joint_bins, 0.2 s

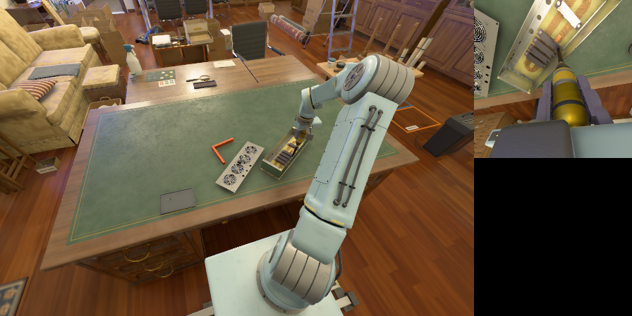R joints 48 45 25 93 -35 53 -25, 534 -292 927, 2 3 -100, -8 -100 -3, 32. Torso joints 539. Base. Camera 14 161 1523, 62 -20 -76, -30 -95 0

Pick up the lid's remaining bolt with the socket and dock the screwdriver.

122 129 124 125 124 132 131 0 128 128 128 128
